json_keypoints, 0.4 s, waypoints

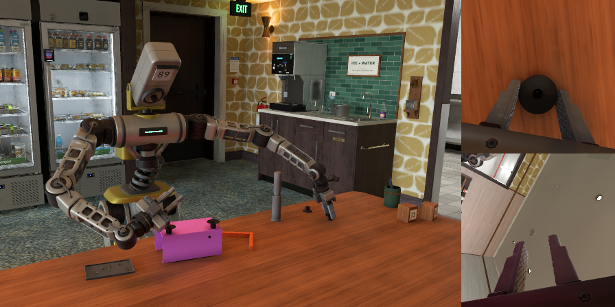R 451 -63 998, -14 87 48, -66 -44 61, 27. L 401 695 788, 10 34 -93, 96 -27 0, 44. Base. Camera 1692 -629 1411, -83 52 -20, 53 85 2
{"right": {"points": [467.9, -167.1, 940.6, 466.4, -52.6, 983.6, 435.3, -73.3, 1012.1]}, "left": {"points": [388.7, 653.8, 900.4, 431.6, 686.2, 788.4, 370.2, 703.7, 788.2]}, "base": [0.0, 0.0, 0.000]}

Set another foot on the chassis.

{"left": {"points": [392.4, 633.6, 942.7, 425.7, 664.7, 828.0, 370.8, 682.5, 831.5]}}
